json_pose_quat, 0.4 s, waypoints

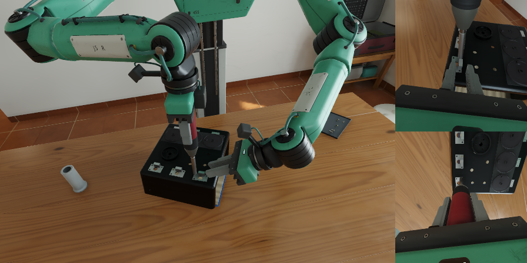R 596 -181 291, 1 0 -100, -96 27 -1, 36. L 614 -133 163, -32 -79 -53, -90 42 -10, 19. Camera 963 -194 624, -74 7 -67, 16 98 -8
{"right": {"position": [0.596, -0.181, 0.291], "rotation": [0.004, -0.606, 0.795, -0.001], "gripper": 0.036}, "left": {"position": [0.614, -0.133, 0.163], "rotation": [0.386, 0.448, -0.751, 0.295], "gripper": 0.019}}

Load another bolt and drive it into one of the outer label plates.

{"right": {"position": [0.595, -0.180, 0.291], "rotation": [0.003, -0.606, 0.795, 0.002], "gripper": 0.000}}
